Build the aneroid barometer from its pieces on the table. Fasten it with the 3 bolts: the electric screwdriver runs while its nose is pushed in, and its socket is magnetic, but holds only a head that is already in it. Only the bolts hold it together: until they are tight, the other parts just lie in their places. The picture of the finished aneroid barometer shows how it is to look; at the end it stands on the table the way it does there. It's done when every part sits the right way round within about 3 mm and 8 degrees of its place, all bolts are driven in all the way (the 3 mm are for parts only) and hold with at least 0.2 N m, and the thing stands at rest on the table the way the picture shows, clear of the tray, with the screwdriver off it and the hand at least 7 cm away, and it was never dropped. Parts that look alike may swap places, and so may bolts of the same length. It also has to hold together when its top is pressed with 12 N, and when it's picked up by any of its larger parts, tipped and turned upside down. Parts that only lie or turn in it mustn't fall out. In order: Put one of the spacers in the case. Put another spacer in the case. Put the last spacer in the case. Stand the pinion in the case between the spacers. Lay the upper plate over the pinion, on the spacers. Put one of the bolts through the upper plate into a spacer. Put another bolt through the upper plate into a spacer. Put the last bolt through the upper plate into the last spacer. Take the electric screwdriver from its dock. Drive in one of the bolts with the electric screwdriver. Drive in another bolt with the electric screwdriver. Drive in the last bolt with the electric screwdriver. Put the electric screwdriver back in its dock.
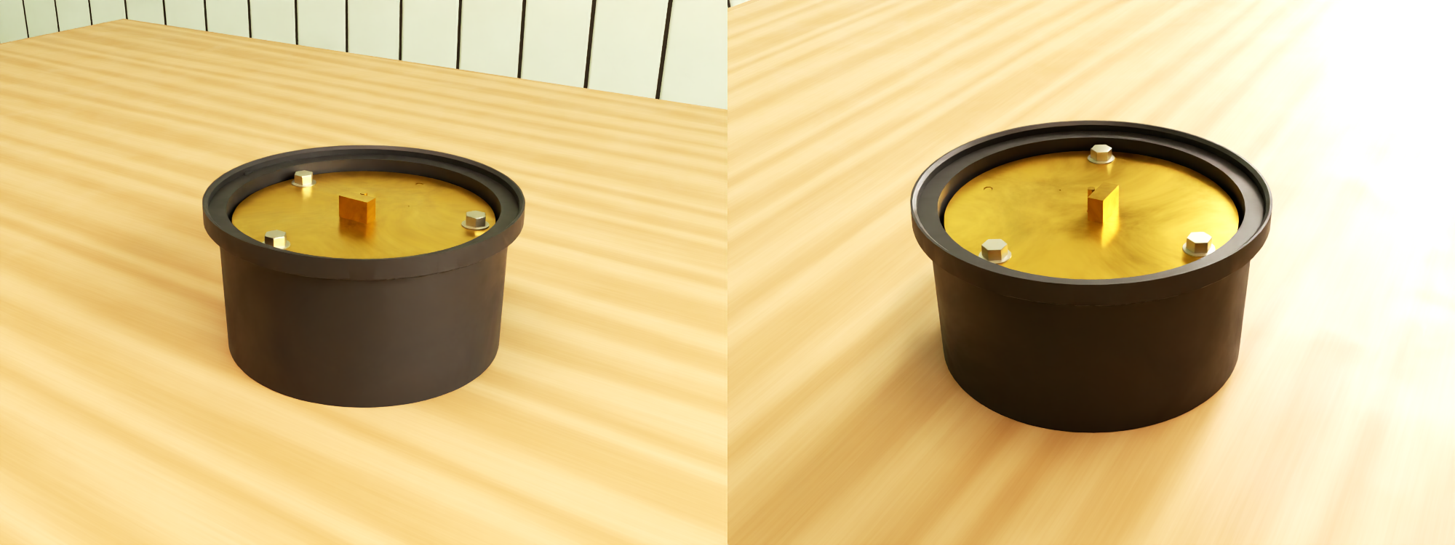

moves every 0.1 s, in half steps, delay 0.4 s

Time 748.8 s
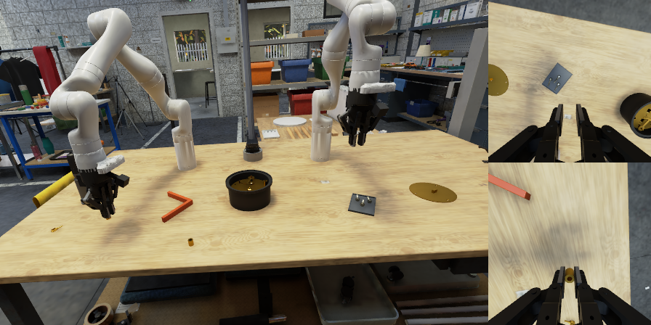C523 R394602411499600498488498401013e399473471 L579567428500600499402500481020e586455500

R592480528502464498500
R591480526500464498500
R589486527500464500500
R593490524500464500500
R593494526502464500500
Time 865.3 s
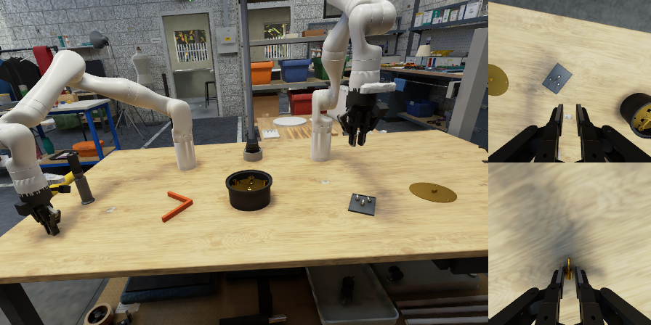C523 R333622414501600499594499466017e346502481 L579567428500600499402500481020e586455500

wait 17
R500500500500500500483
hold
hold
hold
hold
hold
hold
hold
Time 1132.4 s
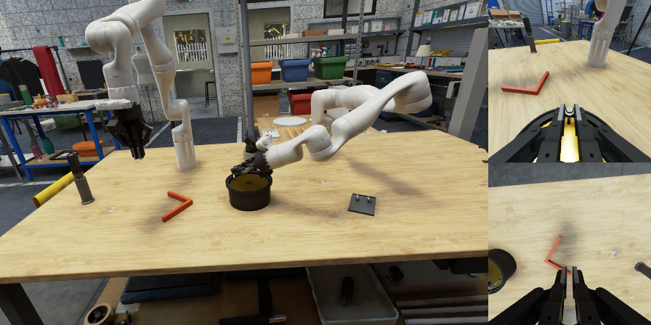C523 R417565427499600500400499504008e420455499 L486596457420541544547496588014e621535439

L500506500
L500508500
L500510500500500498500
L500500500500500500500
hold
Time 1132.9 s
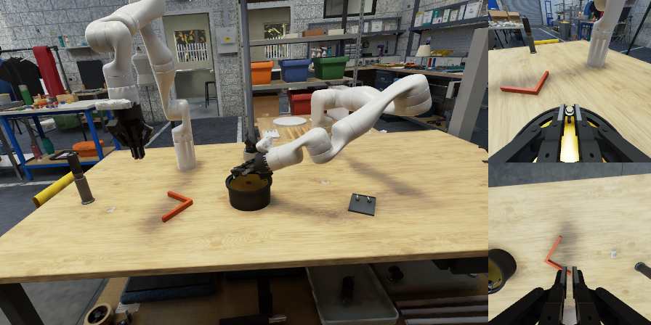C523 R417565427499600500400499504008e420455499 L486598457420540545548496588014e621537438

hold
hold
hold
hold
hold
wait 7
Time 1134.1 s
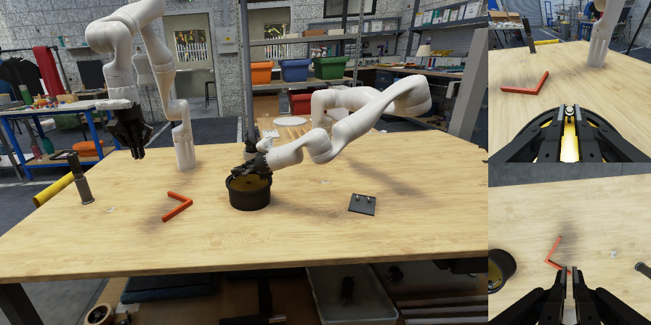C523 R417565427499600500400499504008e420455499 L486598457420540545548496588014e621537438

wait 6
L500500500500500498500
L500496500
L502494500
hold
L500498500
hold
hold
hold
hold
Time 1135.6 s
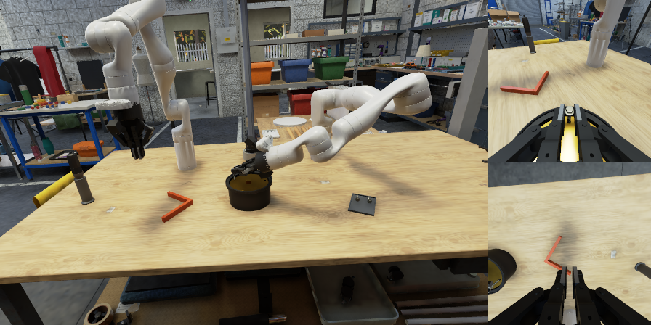C523 R417565427499600500400499504008e420455499 L486597457420541545547496588014e621536438

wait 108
L502502500
L502504500
L500504500502500502500
L498504500
L500504500
L500506500
L500506500
L500506500
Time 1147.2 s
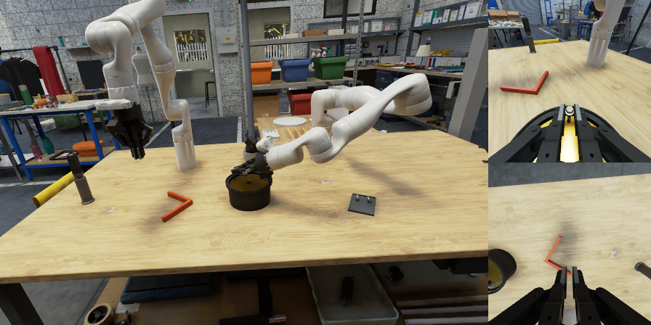C523 R417565427499600500400499504008e420455499 L486597457420540545548496588014e621537438

L500506500
L500508500
L500510500
L500510500
L500510500
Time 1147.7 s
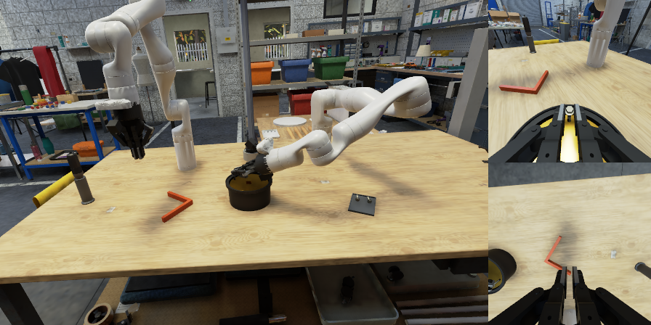C523 R417565427499600500400499504008e420455499 L486599457420540545548496588014e621539438

L500512500
L500512500
L500510500
L500508500
hold
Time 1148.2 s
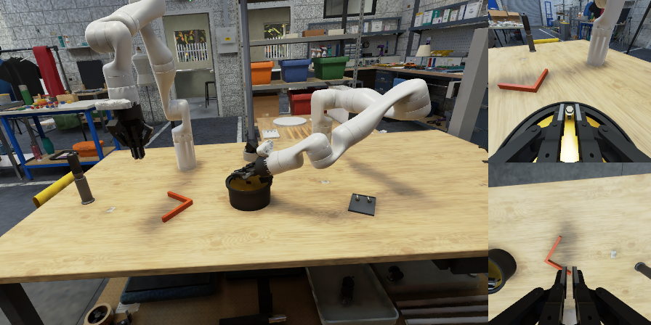C523 R417565427499600500400499504008e420455499 L486601457420540545548496588014e621540438

hold
hold
hold
hold
hold
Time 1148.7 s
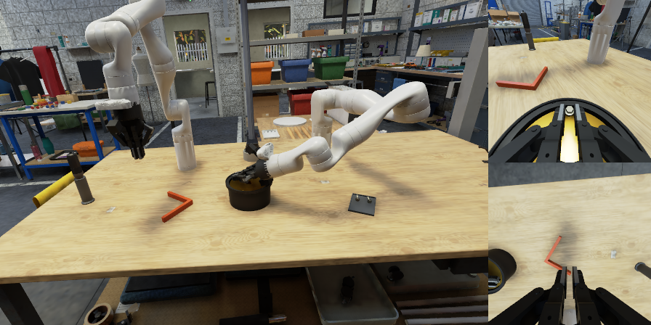C523 R417565427499600500400499504008e420455499 L486603457420540545548496588014e620542437

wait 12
L500500500500500500514
L500500500500500500505
hold
hold
hold
hold
hold
hold
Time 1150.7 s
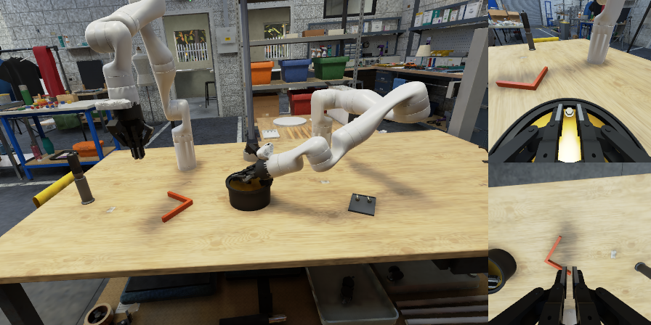C523 R417565427499600500400499504008e420455499 L486603457420540545548496588019e620542437

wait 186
L500498500
L500494500
L500490500
L502482500
L508476499498496498500
L522474496495490492500
L535476492495484488500
L551480486492476485500
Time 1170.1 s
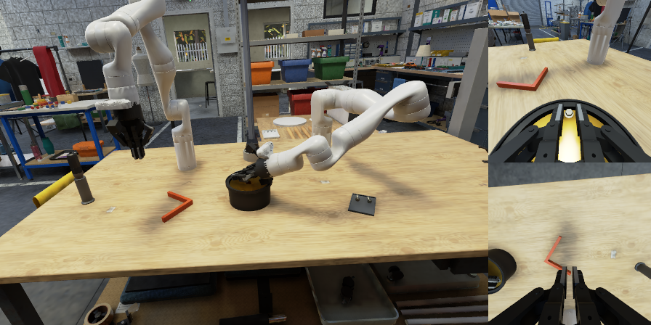C523 R417565427499600500400499504008e420455499 L486602457420540545548496588019e621540438

L561482483492472481500
L565484485492470479500
L565486485494470479500
L565488485494470479500
L565488485496470478500
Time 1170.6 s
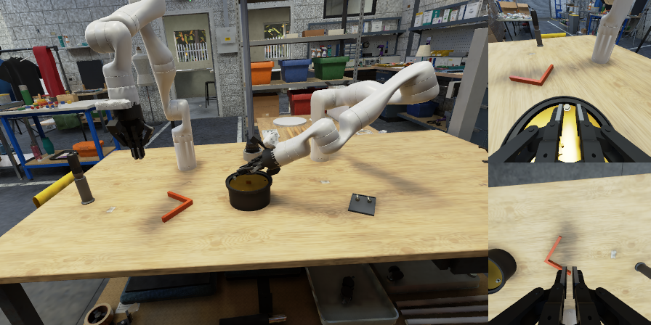C523 R417565427499600500400499504008e420455499 L494596454419549532534496594019e630520447

L565490487498470478500
L567492485498468478500
L567494485500470478500
L567498485502470478500
L567500483502470478500
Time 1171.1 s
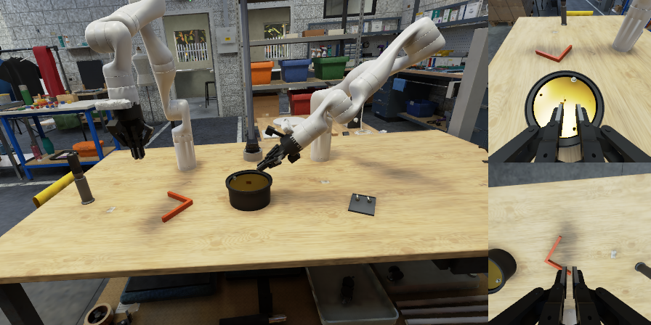C523 R417565427499600500400499504008e420455499 L512592450425566507506497600019e633492466

L565502485504470477500
L565504485506470477500
L565506487506470477500
L567508485508470477500
L567512487508470479500
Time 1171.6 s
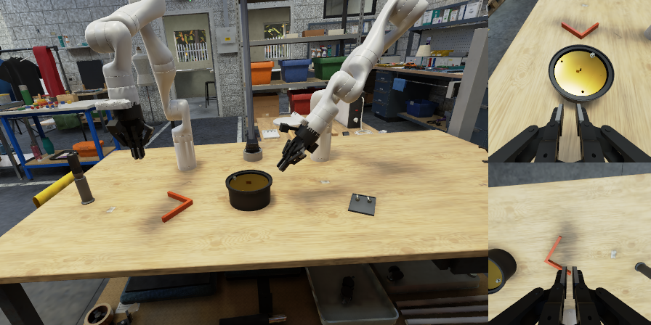C523 R417565427499600500400499504008e420455499 L529592446440579488478498597019e624470485

L567512485510470479500
L567512489512470479500
L567512485512470479500
L567518487512470481500
L565520487512470481500
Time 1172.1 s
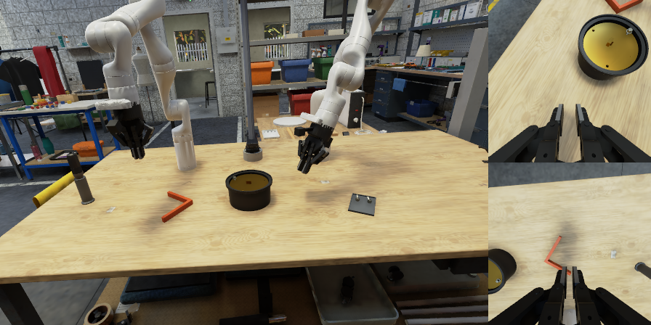C523 R417565427499600500400499504008e420455499 L547594442461590480451498587019e609460495

L565524487514468480500
L565524487516470482500
L567526489518470484500
L567530489518470484500
L565532487519470486500
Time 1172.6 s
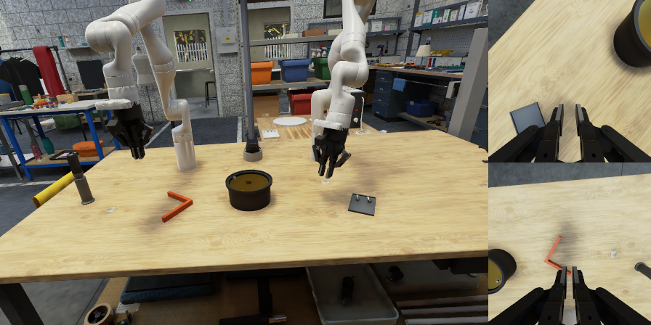C523 R417565427499600500400499504008e420455499 L564599439482597483429499570019e596458495

L561534487519472488500
L555530490517474488500
L538522494513482491500
L522512496508490495500
L508506499
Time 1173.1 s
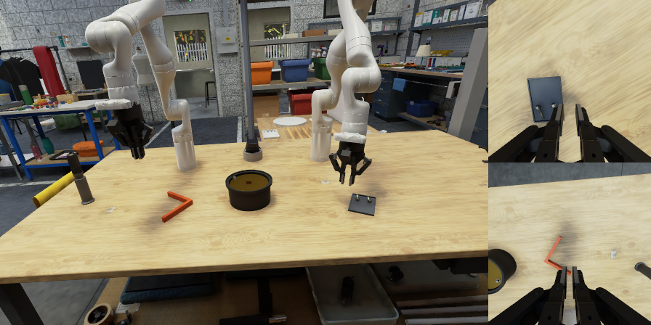C523 R417565427499600500400499504008e420455499 L580605436496600495413499550019e593462486

hold
hold
hold
hold
hold
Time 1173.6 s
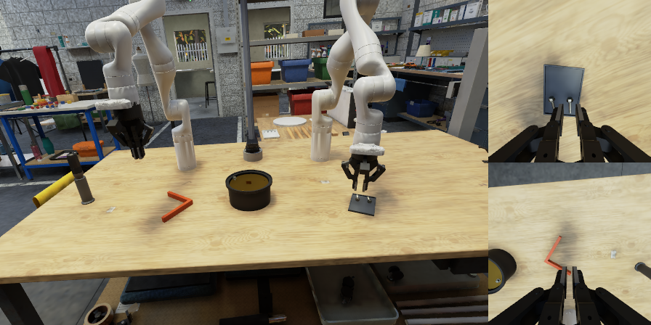C523 R417565427499600500400499504008e420455499 L589610434502600504407500537019e592467477

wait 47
L500506500
L500514500500498500500
L500528502
L498538502500496500500
L498542502
L498534500
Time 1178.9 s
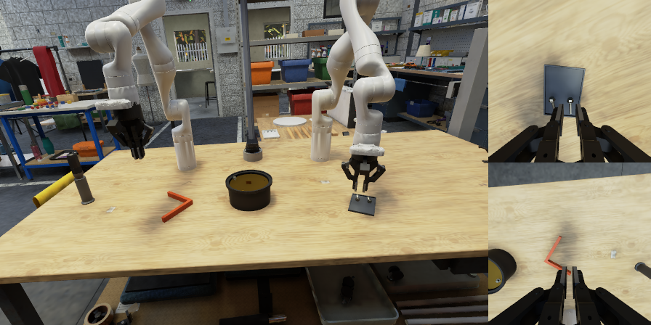C523 R417565427499600500400499504008e420455499 L589611434502600504407500536019e592467477

L500522500
L500512500
hold
hold
L500500500
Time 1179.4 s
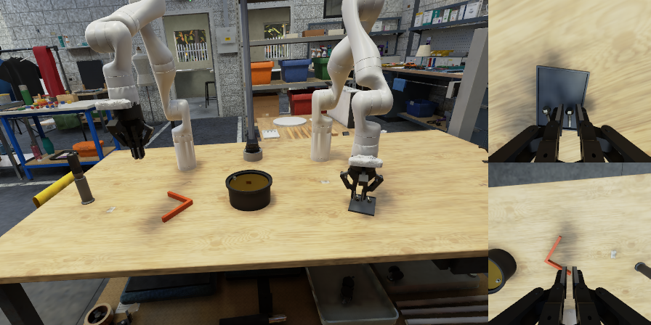C523 R417565427499600500400499504008e420455499 L589620434502600504406500535019e592472470

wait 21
L500500500500500500481
hold
hold
hold
hold
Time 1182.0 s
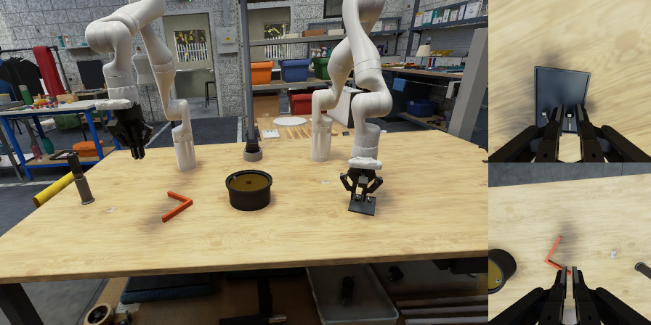C523 R417565427499600500400499504008e420455499 L589620434502600504406500535015e592472470

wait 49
L500492500
L500478500
L500454498
L500430500
L496416498498502500500
L488416499496504502500
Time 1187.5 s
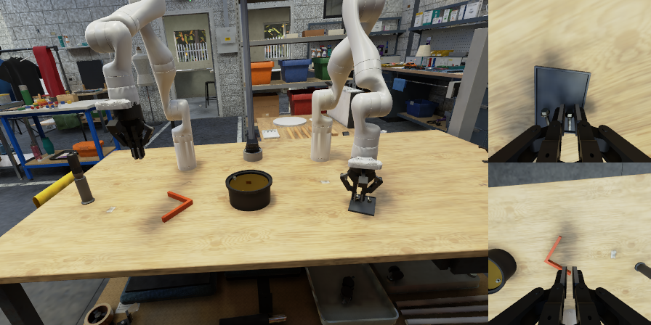C523 R417565427499600500400499504008e420455499 L589619434502600504406500535014e592471471

L474426499490510505500
L458438499485516508500
L444450500479522510500
L439456498477524513500
L437458499477524515500
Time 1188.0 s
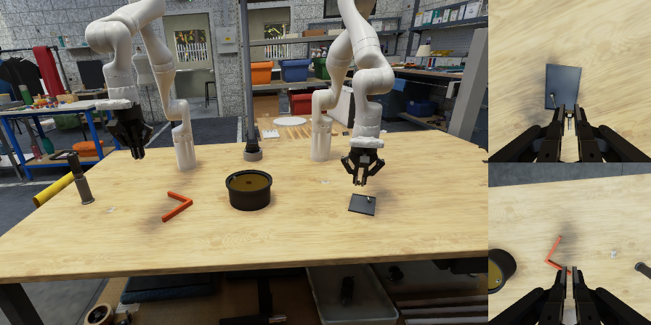C523 R417565427499600500400499504008e420455499 L587600434501600501407501537014e591461487

L437460499478524516500
L437462499478524518500
L437464499480526518500
L437466499480526518500
L440472500482524520500
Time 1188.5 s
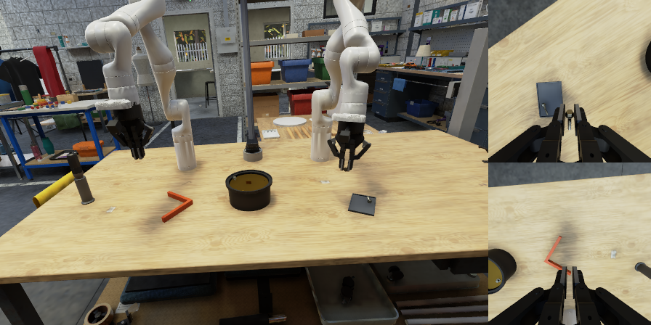C523 R417565427499600500400499504008e420455499 L572587434490598483416501555014e592454504

L442478500482522520500e541502510
L442482500484522522500
L442482500486522522500
L441482498486522524500
L439482498484524524500
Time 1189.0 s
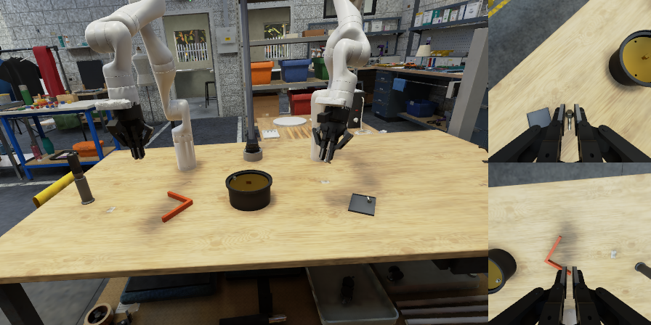C523 R417565427499600500400499504008e420455499 L556579434470591470431500572014e598452512

L438488501487526526500
L436490501487526526500
L436492499487524528500
L436492501489524529500
L436494501491524529500
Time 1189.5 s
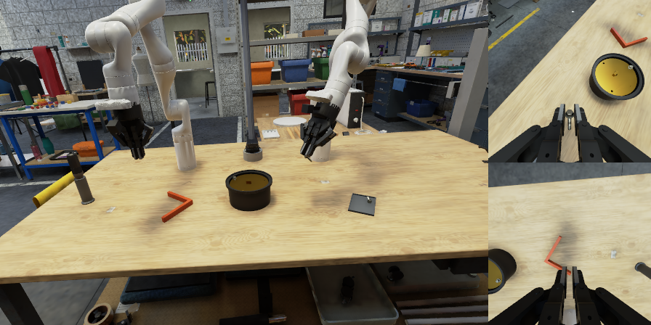C523 R417565427499600500400499504008e420455499 L542574434450580467445500584014e610455509

L438496501491524527500
L436502503493524527500
L436506503495524529500
L436506503495526529500
L438508503497524526500
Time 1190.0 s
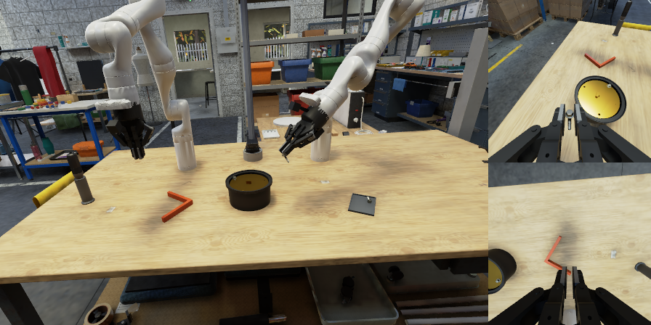C523 R417565427499600500400499504008e420455499 L523572434424560475468499595014e640479485

L438510505499524526500
L438514503499524528500e494628424
L442522502499524526500
L448530504501520524500
L466548502502514516500
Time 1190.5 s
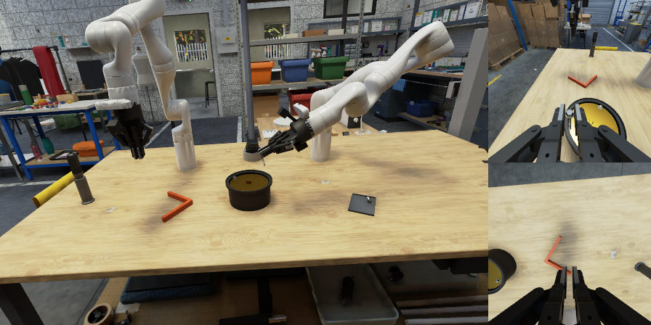C523 R417565427499600500400499504008e420455499 L506573435408539492491498600014e648512462

L484566500501508508500
L494574501
L498570500
L500550498
L502528498
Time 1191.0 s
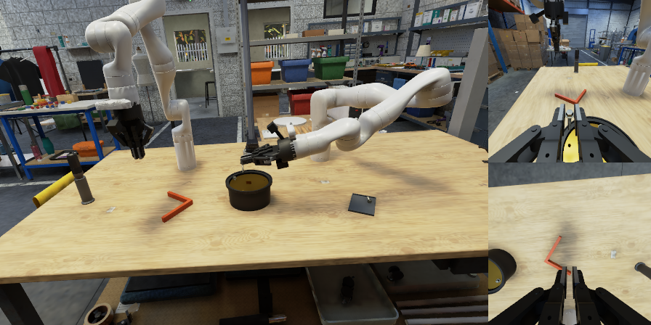C523 R417565427499600500400499504008e420455499 L494582436402520509509498600014e643541449

L500510502500500500500
L500504500
hold
hold
hold
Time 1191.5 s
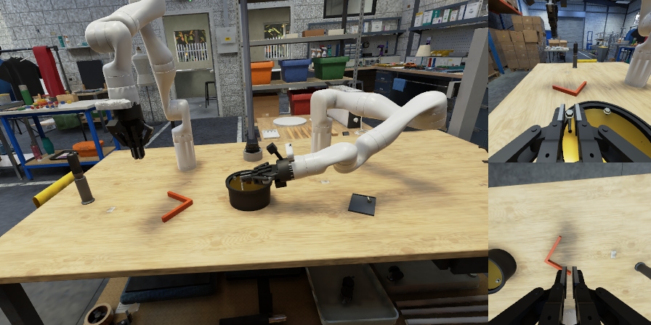C523 R417565427499600500400499504008e420455499 L493595436402520509509498600014e643552448

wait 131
L500502500
L500504500500500502500
L500504502
L500504500
L500504500
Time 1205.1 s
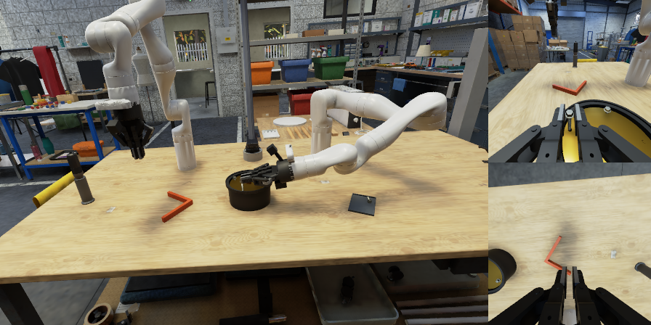C523 R417565427499600500400499504008e420455499 L493596436402519509509498600014e643552448

L500506500
L500508500500498500500
L498506500
L500504500
L500506500
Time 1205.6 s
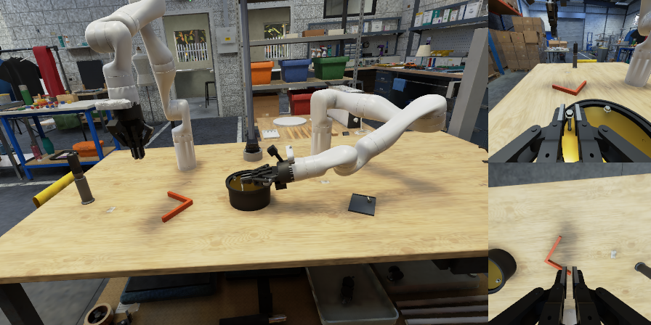C523 R417565427499600500400499504008e420455499 L493596436402518509509498600014e643554448

L500510500
L500510500
L500510500
L500510500
L500508500
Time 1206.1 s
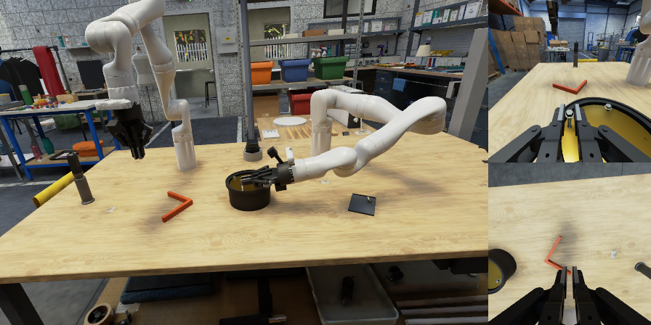C523 R417565427499600500400499504008e420455499 L493598436402518509508498600014e643556448

L500504500
hold
hold
hold
hold
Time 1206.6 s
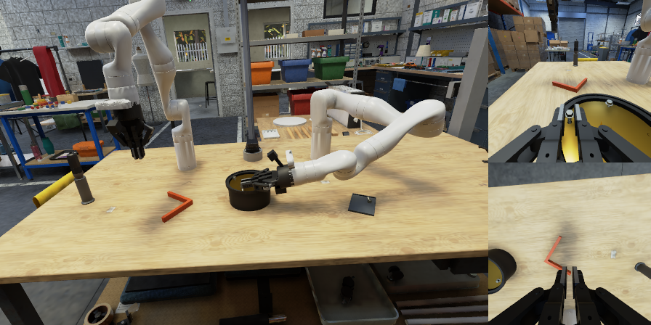C523 R417565427499600500400499504008e420455499 L493601436402518509508498600014e643558448

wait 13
L500500500500500500514
L500500500500500500505
hold
hold
hold
hold
hold
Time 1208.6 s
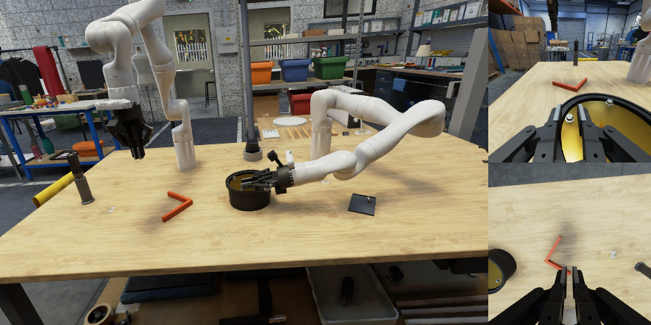C523 R417565427499600500400499504008e420455499 L493601436402518509508498600025e643558448

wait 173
L500494500
L500488500
L500480498
L505478489500496496500
L513480468499490490500
L524486445500484484500
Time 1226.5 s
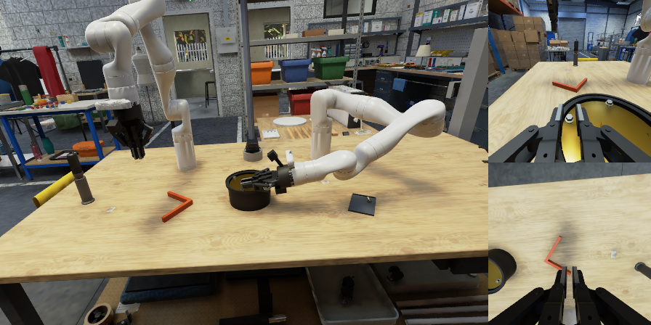C523 R417565427499600500400499504008e420455499 L493599436402518509508498600019e643557448

L532492428500480478500
L540494421501476474500
L542496427501474472500
L545498435503474472500
L548500439505474471500
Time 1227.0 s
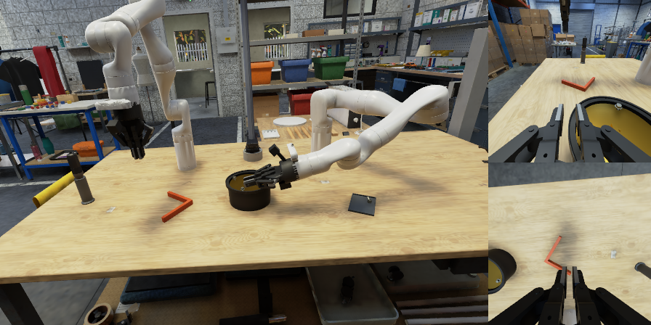C523 R417565427499600500400499504008e420455499 L498595426404529498498498600019e644542449

L550500440505474473500
L551500448505474473500
L556504458507474473500
L557504468509472473500
L559506473511472473500
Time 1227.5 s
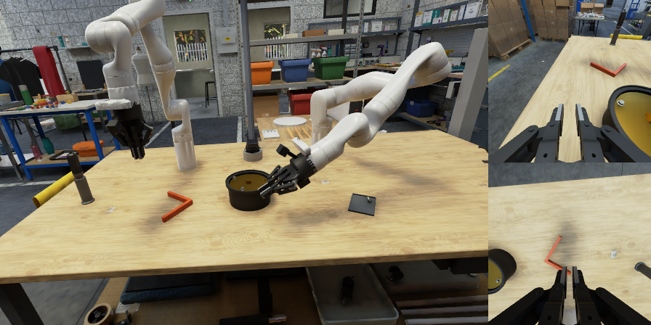C523 R417565427499600500400499504008e420455499 L510595408417552479474498597019e637511454

L560504477511474473500e400400541
L564506481513474474500
L567508489514474476500
L572508498516474476500
L575510506518474476500e394446540
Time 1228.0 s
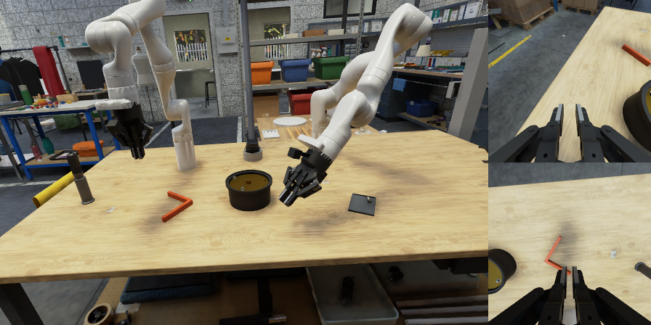C523 R417565427499600500400499504008e420455499 L526596399439572467451499587019e618484464

L574510512518474476500
L576512516520474478500
L577514522520474478500
L582516529522474478500
L581520540522474480500
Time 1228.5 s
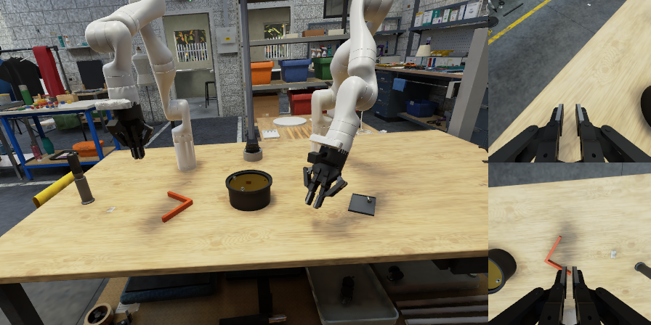C523 R417565427499600500400499504008e420455499 L545599399463586466431499573019e594470473

L585522545522474482500
L586522553524476483500
L586520555525476485500
L585520557525476485500
L581524562525478487500
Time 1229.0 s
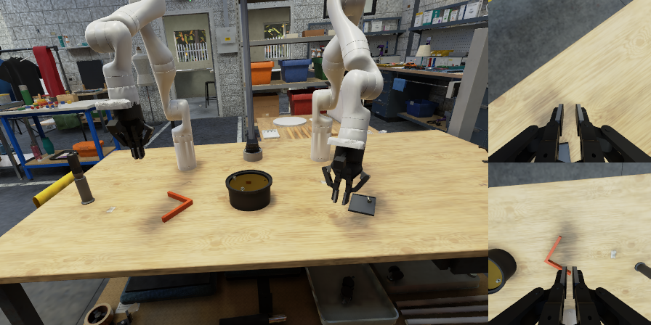C523 R417565427499600500400499504008e420455499 L566602407485596476416500554019e580466478

L579524564523480489500
L577522562521482492500
L564518553517484492500e500512484
L542512536513490495500
L518506520508496497500
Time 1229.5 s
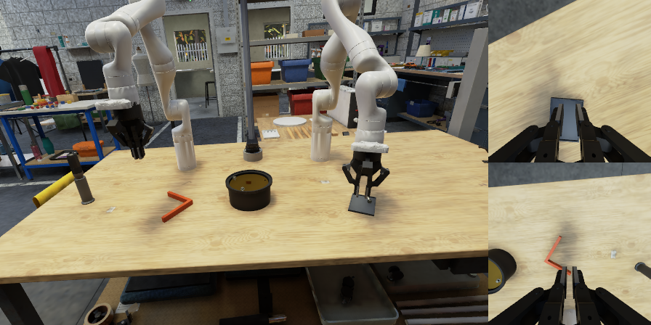C523 R417565427499600500400499504008e420455499 L586606420497600493407500537019e577467477

hold
L502502504
hold
hold
hold
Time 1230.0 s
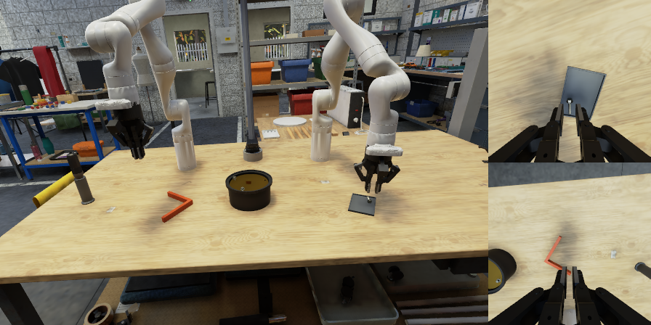C523 R417565427499600500400499504008e420455499 L598609430502600504404501527019e579469474

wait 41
L500502500500498500500
L500510500
L500522500
L500536500
L500544500500498500500
L498538502
L500528500
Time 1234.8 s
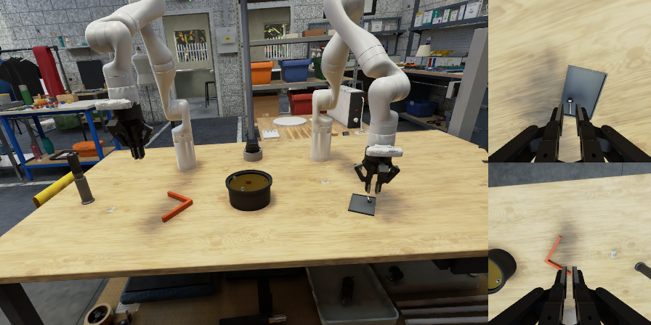C523 R417565427499600500400499504008e420455499 L598611430502600504404501526019e579470472

L500516500
hold
hold
L500500498
hold
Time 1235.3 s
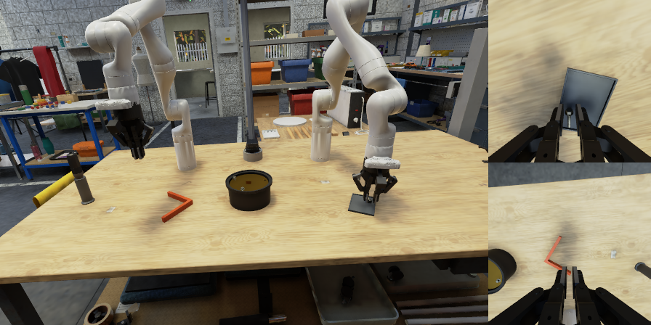C523 R417565427499600500400499504008e420455499 L598620430502600504403501526019e579475467

hold
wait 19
L500500500500500500481
hold
hold
hold
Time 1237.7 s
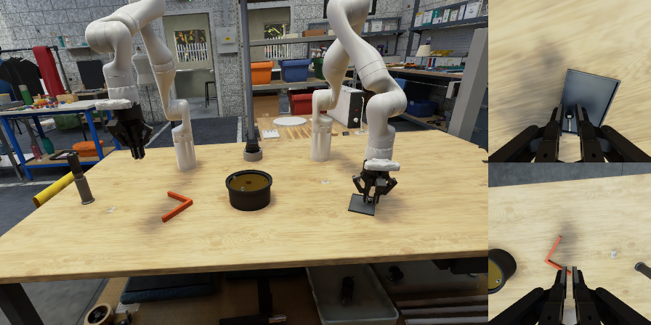C523 R417565427499600500400499504008e420455499 L598620430502600504403501526019e579475467

hold
hold
hold
L500500500
hold
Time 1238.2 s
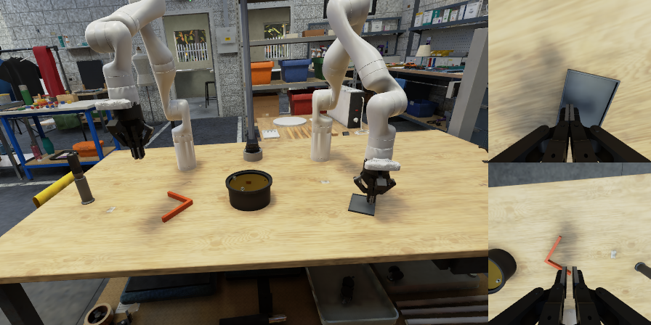C523 R417565427499600500400499504008e420455499 L597621430502600505403501526000e579475466

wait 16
L500500500500500500518
hold
hold
hold
hold
hold
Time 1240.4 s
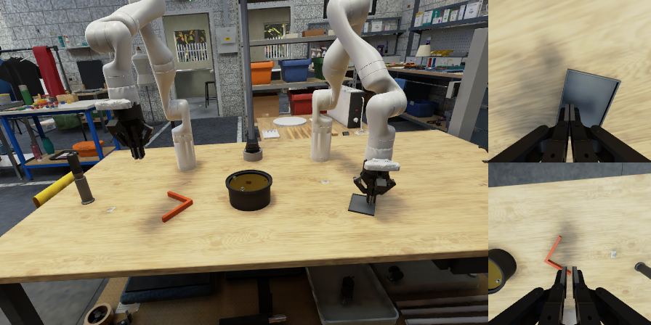C523 R417565427499600500400499504008e420455499 L598621430502600504403501526019e579475467

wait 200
L500498500
L500492500
L500484500
L500476500
L503472512500504500500
L511468525498508500500
L519470546496514502494
